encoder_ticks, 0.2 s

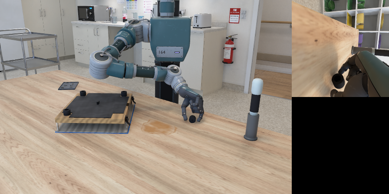R joints 71 20 -106 122 6 -65 24, 432 132 17, 71 -7 -70, 10 99 0, 23, tips 15 21 124, 15 74 126, 6 43 74, -10 40 66, -21 39 60. Torso joints 593. Base. Camera 1503 76 472, -94 -12 -32, -13 99 -1
2855,2281,841,3441,2119,1308,2324,23,15,21,124,15,74,126,6,43,74,-10,40,66,-21,39,60,593,0,0,2048

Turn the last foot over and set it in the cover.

2855,2278,842,3441,2120,1306,2324,23,15,21,124,15,73,126,6,44,74,-10,40,66,-21,39,59,593,0,0,2048
